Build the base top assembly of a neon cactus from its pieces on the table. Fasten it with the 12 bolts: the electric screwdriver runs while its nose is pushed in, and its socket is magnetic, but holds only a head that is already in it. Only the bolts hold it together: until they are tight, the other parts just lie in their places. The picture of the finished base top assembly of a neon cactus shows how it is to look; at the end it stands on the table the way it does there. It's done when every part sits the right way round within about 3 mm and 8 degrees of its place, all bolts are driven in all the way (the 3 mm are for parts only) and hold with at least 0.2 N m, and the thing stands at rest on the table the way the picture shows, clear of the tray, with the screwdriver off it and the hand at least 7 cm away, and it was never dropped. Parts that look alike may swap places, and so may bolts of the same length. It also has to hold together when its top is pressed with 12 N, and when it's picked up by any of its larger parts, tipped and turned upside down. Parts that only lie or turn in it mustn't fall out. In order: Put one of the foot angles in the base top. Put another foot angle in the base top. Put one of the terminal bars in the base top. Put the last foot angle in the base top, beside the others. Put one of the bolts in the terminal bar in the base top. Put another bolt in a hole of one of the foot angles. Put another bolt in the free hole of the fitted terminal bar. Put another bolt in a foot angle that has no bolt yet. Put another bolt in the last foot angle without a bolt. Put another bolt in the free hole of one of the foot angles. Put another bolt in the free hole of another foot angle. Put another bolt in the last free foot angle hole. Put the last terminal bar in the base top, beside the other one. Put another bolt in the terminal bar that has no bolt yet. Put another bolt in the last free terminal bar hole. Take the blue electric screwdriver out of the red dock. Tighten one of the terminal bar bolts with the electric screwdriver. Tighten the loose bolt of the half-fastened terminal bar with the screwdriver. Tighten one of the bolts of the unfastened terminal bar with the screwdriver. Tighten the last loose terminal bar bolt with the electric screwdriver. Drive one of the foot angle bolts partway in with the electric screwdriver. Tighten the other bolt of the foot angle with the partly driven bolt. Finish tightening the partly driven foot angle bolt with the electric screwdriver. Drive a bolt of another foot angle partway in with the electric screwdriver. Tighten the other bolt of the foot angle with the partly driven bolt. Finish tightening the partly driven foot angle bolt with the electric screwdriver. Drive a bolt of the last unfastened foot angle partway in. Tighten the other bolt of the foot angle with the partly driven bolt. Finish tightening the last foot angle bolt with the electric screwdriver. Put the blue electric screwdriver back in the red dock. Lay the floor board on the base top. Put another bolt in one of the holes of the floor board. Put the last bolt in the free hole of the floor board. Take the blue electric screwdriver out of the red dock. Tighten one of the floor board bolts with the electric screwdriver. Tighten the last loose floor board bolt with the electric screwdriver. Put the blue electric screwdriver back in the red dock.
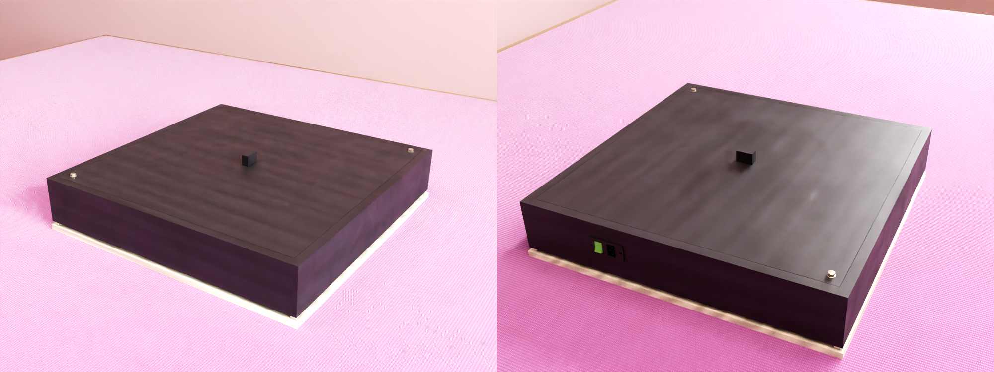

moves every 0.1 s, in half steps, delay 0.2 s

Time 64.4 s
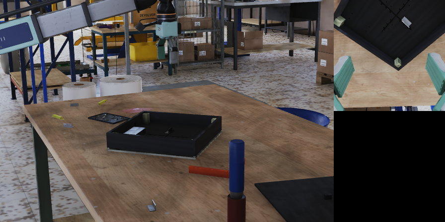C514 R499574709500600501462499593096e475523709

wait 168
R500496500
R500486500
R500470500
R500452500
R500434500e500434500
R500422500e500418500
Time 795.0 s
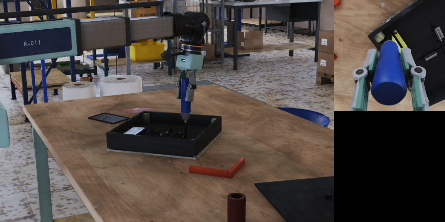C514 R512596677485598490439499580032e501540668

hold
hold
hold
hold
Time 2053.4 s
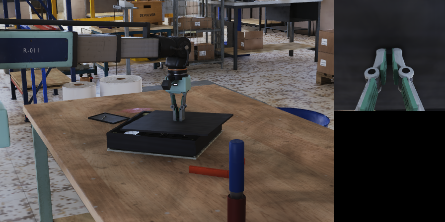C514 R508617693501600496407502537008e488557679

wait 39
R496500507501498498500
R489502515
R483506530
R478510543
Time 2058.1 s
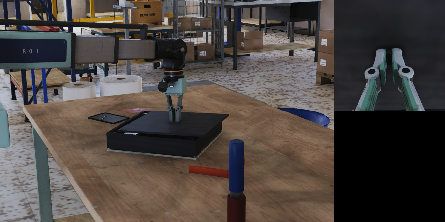C514 R504619700502600497407503536008e486559684

R474514554
R478512547
R482508536
R487506527
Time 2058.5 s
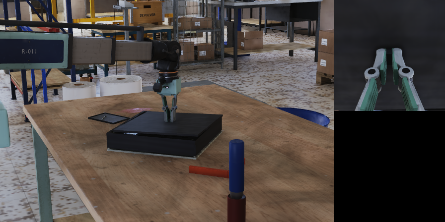C514 R500622708502600497407503536008e482562693

R492502518
hold
hold
hold
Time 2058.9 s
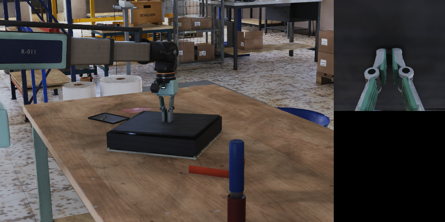C514 R498623713502600497407503536008e480563697

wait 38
R498498503498500499500
R497498505
R497498510
R497498510
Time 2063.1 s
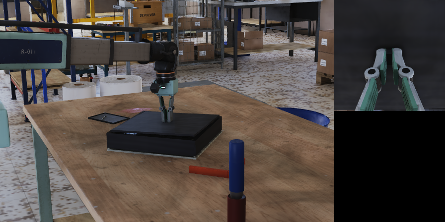C514 R498623714502600497407503536008e480563698

R497498510
R495498509
hold
hold
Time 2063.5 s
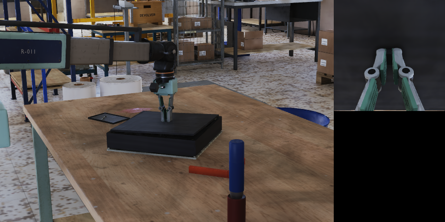C514 R497623715502600496407503536008e480563699

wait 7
R499498502502498501500
hold
R499500502504498500500
R499504502
R499506502506500501500
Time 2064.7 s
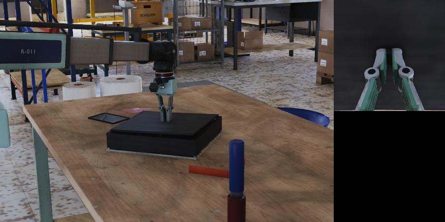C514 R497623716502600496407503535008e480563700

R499508502505500503500
R499508502505500503500
R499508502505500503500
R499506502
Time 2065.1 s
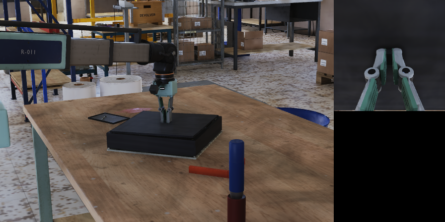C514 R497624715501600499406502535008e480564699

R499504502
R499504502
R499504502
R499504502
